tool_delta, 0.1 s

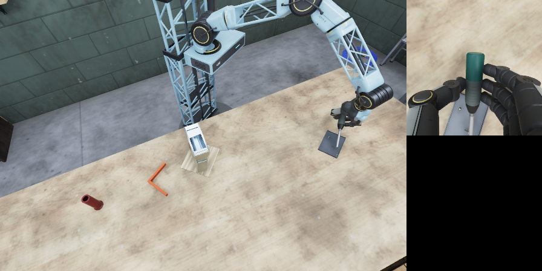R 656 880 669, 13 93 35, 94 0 -35, 25, tips 0 -26 175, 30 23 178, 0 23 178, -30 22 178. Base. Camera 970, -8 82 56, 100 10 0

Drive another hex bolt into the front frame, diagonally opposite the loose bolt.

R495497500501499497485t500524490i500488496m500488496r500488496 B500500500
